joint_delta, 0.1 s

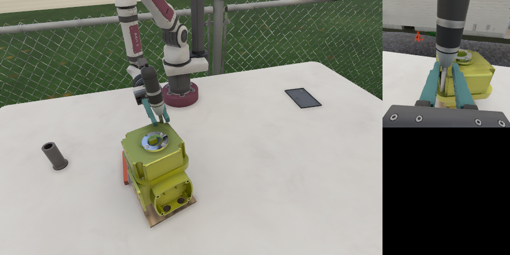R joints 43 34 144 97 95 -24, 409 -119 206, 97 18 -15, 17 -98 -5, 23. Camera 866 -125 561, -74 15 -65, 22 97 -4

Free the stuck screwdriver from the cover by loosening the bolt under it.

R500500500500500500477
